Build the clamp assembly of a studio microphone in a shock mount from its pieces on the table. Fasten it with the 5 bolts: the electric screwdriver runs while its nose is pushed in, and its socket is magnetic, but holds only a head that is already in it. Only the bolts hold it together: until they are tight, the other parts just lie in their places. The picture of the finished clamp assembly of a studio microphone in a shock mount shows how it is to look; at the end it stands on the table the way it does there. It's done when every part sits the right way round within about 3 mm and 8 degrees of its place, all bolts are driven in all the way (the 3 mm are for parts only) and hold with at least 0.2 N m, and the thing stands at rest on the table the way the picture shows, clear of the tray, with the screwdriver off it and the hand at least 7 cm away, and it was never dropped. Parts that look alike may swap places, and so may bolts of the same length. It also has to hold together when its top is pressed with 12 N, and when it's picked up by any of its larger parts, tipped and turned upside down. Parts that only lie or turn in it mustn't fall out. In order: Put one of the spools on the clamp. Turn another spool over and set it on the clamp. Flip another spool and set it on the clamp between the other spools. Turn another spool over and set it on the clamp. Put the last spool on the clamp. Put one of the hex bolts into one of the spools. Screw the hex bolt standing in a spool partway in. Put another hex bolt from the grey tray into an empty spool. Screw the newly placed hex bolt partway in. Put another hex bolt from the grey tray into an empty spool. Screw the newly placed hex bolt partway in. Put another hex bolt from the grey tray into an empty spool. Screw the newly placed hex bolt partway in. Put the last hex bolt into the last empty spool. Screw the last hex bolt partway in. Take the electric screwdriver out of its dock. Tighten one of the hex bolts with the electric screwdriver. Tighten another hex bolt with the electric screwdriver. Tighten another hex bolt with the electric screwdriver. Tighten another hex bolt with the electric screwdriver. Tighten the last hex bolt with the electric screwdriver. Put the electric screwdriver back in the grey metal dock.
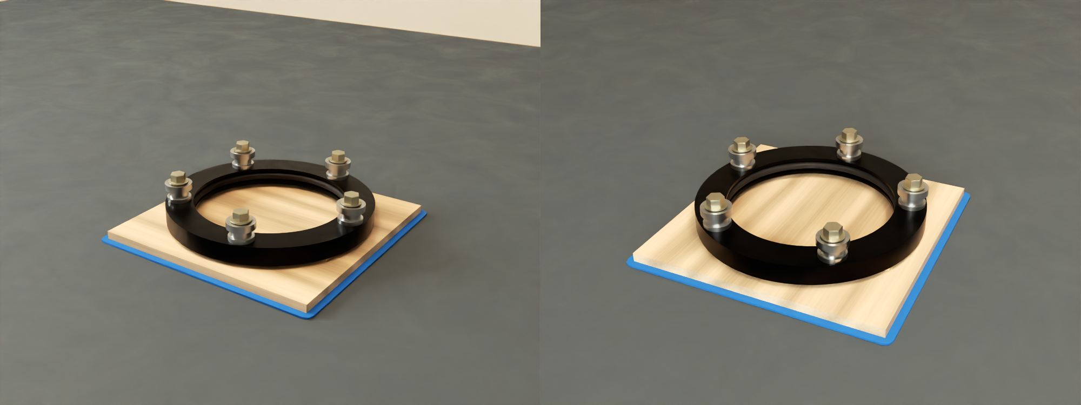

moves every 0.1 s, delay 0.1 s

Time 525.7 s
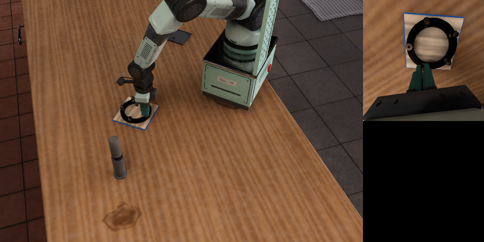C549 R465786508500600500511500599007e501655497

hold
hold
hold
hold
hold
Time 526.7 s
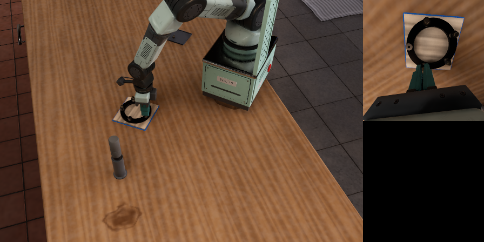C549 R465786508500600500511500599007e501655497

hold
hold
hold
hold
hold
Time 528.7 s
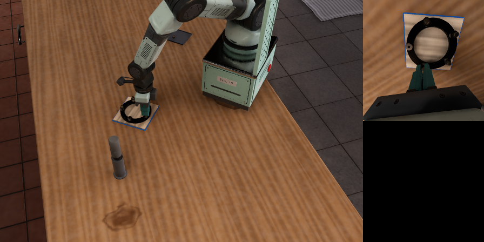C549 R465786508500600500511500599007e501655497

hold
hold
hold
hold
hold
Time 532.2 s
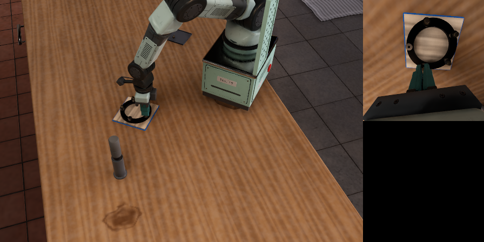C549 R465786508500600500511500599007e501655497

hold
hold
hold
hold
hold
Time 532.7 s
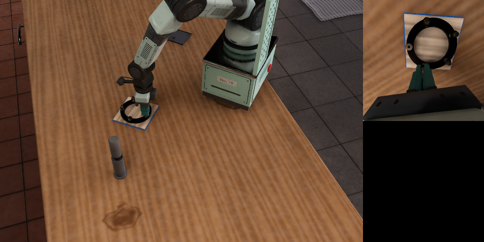C549 R465786508500600500511500599007e501655497

hold
hold
hold
hold
hold
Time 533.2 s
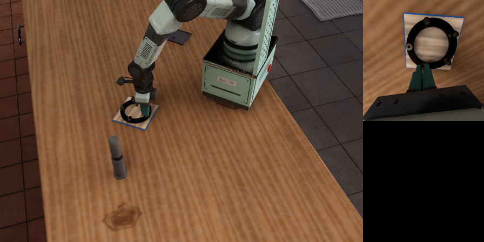C549 R465786508500600500511500599007e501655497

hold
R500499500500500500510
hold
R500498500
hold
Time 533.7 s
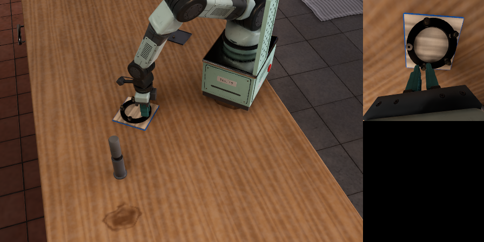C549 R465786508500600500512500599017e501655497

R500499500
R500495500
R500489501500500500511
R501487505499498499500
R503488511499496497500
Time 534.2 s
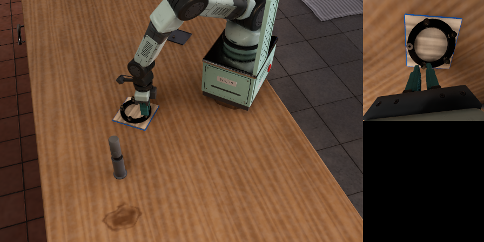C549 R465783508500600500511500599018e503652498

R505493521500492495500
R507496531500489494500
R509499543500486493500
R511500550501484492500
R512500553501483491500
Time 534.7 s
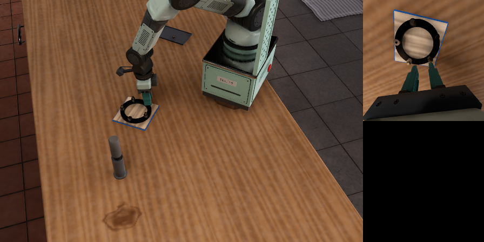C549 R468780524510600500493501600028e496650508

R512501554502482490500
R510501555503482490500
R509500555503482491500
R510499555504483491500
R511499554505483491500
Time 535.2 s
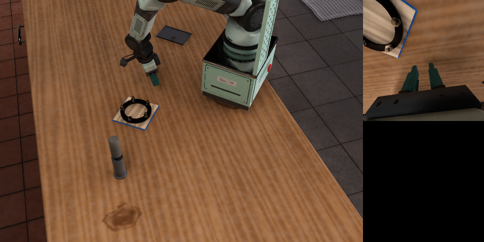C549 R475780555526596511459501591028e487653519

R510499552505482492500
R510498553505482492500
R511497553506482492500
R511497553507482493500
R511499555508482493500
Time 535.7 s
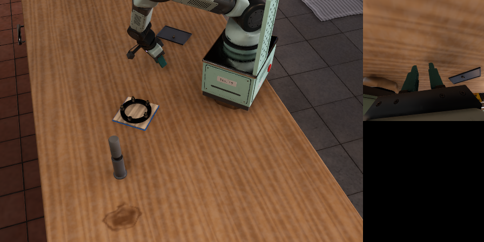C549 R479779580532590527434501575028e481658525

R510500556508482494500
R510500555508482494500
R510499553508482495500
R509498553508482495500
R509498553509482496500
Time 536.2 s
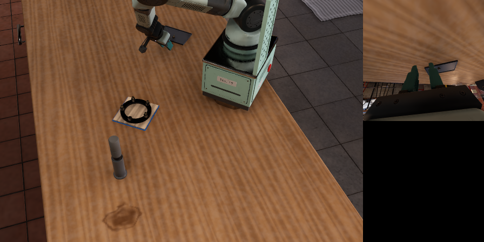C549 R485779609529582550414500550028e475667531

R508500552509482497500
R509502551509483497500
R508506545508485498500
R506511536508486499500
R504516527507488500500
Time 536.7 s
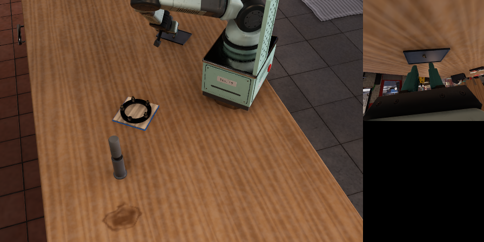C549 R489780634516572568403501523028e469681540

R502519517505491500500
R500516508503494500500
R500512503
R500507500
hold
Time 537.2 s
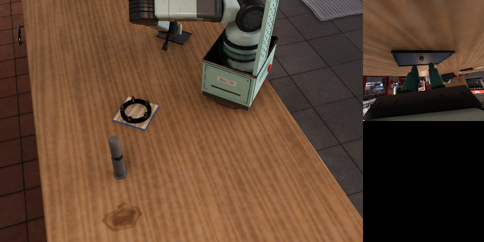C549 R490788640508567574401500511028e467693541

hold
hold
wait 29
R500501501500500500489
R500505501501499500500
R500508501
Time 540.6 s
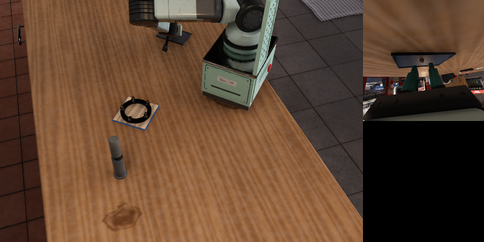C549 R490789641508567574401500511023e467694541

R500508500
R500507500
R500505500
R500503500500500500483
hold
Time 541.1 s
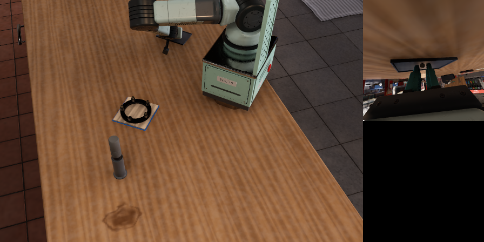C549 R490792641508566574401500510011e467697540

hold
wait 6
Re499491510
hold
hold
hold
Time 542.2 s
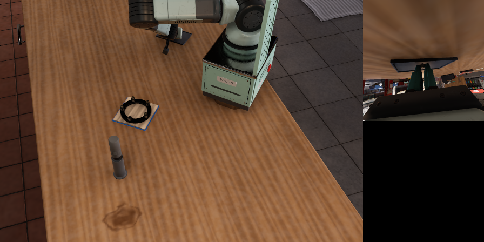C549 R490792641508566574401500510011e467695542

hold
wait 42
R500497500
R500491500499499500500
R498482498497498500500
R494473493494495501500
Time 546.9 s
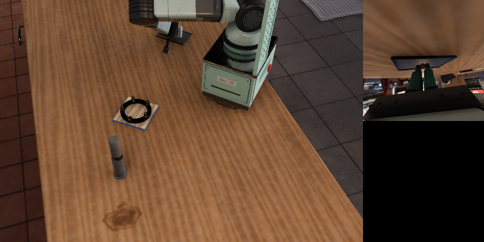C549 R490788640507568573400500509011e467689544

R488469485491491501500
R480469474487488500500
R475475464486487499500
R472483458485487499500
R472491454485487499500
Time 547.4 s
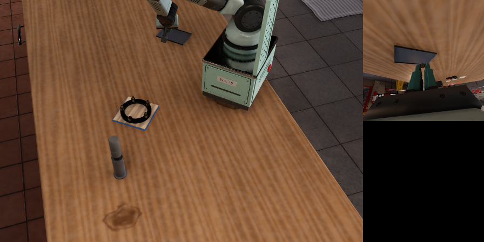C549 R478774623492584554401500486011e477658549

R472496452484486498500
R473500450485486496500
R473502448485486496500
R474502448485486495500
R476502449485486495500
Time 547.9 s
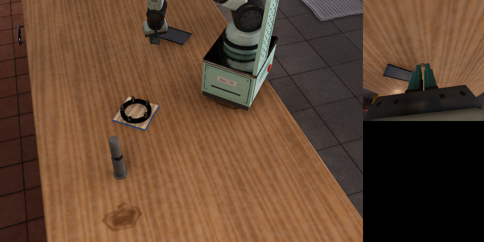C549 R466774600488594531407500464011e486643555

R478502448485486494500
R479502446485486493500
R480501445486486492500e503500525
R482501443486486492500
R485502443487486491500
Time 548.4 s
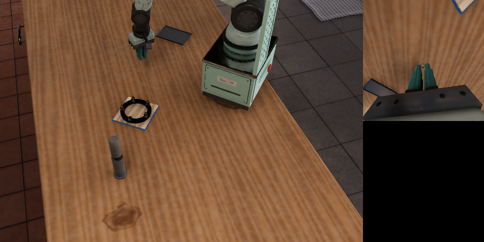C549 R455775572496600505419500442011e489641565

R487503442487486490500
R488503441488486490500
R489502442489487490500
R491501442489487489500
R493502442489486488500
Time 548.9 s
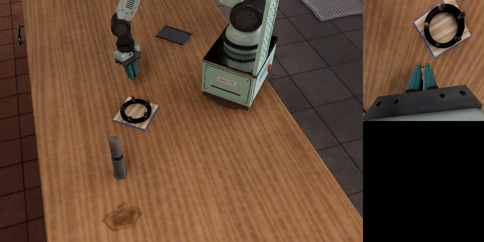C549 R449775542516598486436499424011e482650567

R495502443490486488500
R497502442491486488500
R498503446492488488500
R499505451494489489500
R500508461495490490500
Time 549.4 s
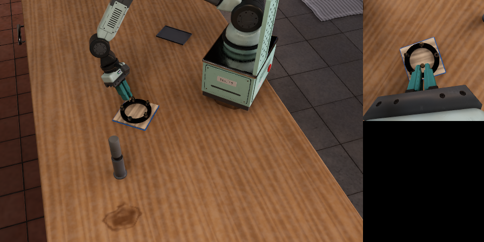C549 R448777514540589478455499411011e473666557

R502512471496492492500
R502516483497495494500
R501515491499497498500
R500511497499499500500
hold
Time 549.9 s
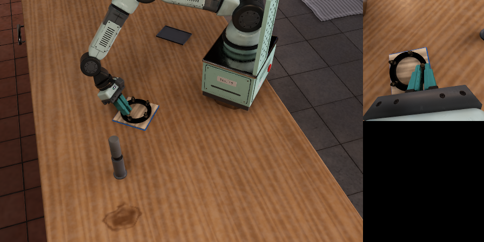C549 R448783505550584479463498407011e469678551

R499501501500500500500
hold
R500500500
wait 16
R500501500498500502500
R499501499497500504500
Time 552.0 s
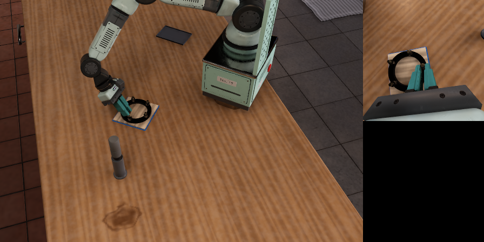C549 R448783505550584479463498407011e469678552

R499502500
hold
R500502500
hold
R500501500
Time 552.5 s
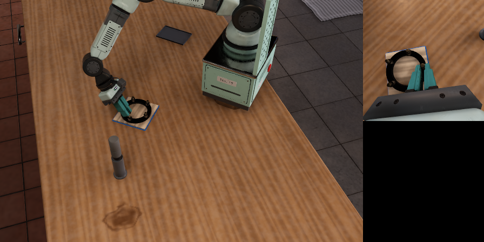C549 R448784505547585477463495407011e469678553

R500501500
R500502500
R500502500
R500503500
R500504500
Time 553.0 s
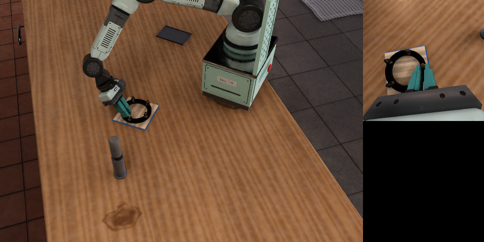C549 R448785505547585477463495407011e469679552

R500505500
R499505500
R499505500
R500504500500500500515
R500502500500500500507
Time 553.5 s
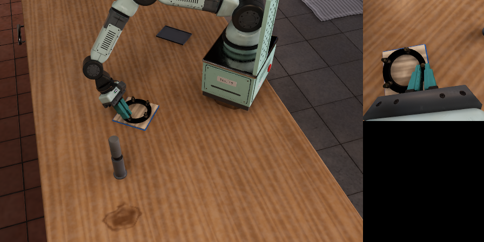C549 R448788505547585477463495407011e468681552

R500501500
hold
hold
hold
hold
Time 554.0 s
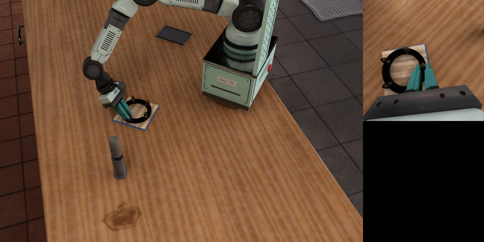C549 R448788505547585477463495407018e468681552

hold
hold
hold
hold
hold
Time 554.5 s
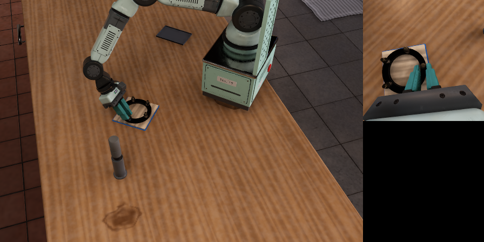C549 R448788505547585477463495407018e468681552

hold
Re503491481
hold
hold
hold
